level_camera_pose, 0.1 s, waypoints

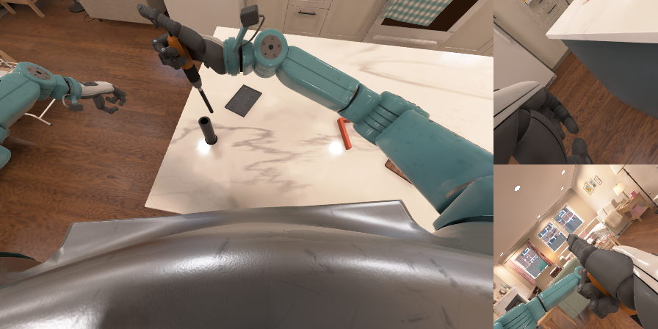R -173 212 281, -76 0 -65, -65 0 76, 0, tips 67 94 79, 22 44 72, 5 37 62. L -492 510 443, -1 100 -1, -44 -1 -90, 2, tips 18 -34 106, 18 -59 108, 6 -43 71. Base. Head -4 68. Camera 550, 0 93 38, 100 0 0
R457553320424500435435500576000t500500500i500500500m500500500 L377627361499600499456499410002t500500500i500500500m500500500 B500500500 E500500

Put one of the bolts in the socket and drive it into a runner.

Rt497502500i500501495m500503494 L377627361499600500456499410003t500500501i500499501m500500503 B498489478 E503500
